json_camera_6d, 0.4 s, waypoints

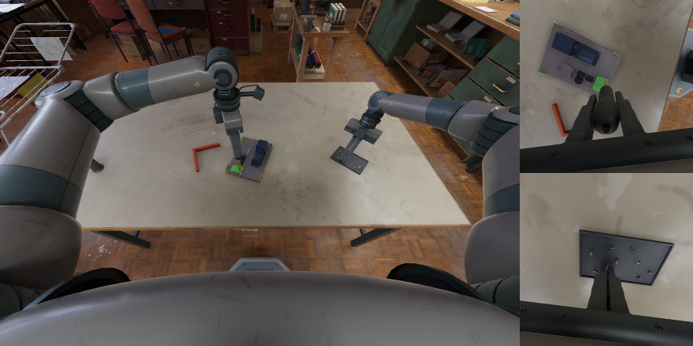R 387 -70 798, -23 73 64, 75 55 -36, 2. L -85 -94 610, 0 55 84, 27 81 -53, 34. Base. Head -1 56. Camera 648, 0 -55 -84
{"right": {"position": [0.387, -0.070, 0.798], "rotation": [0.622, -0.400, 0.674, 0.749, 0.554, -0.363], "gripper": 0.002}, "left": {"position": [-0.085, -0.094, 0.610], "rotation": [0.962, -0.227, 0.151, 0.272, 0.806, -0.526], "gripper": 0.034}, "base": [0.000, 0.000, 0.000], "head": [-0.009, 0.986]}

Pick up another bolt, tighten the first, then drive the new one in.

{"right": {"position": [0.387, -0.069, 0.799], "rotation": [0.621, -0.399, 0.675, 0.750, 0.554, -0.363], "gripper": 0.005}, "left": {"position": [-0.085, -0.093, 0.611], "rotation": [0.962, -0.227, 0.150, 0.272, 0.806, -0.526], "gripper": 0.024}, "base": [0.000, 0.000, 0.000], "head": [-0.011, 0.986]}
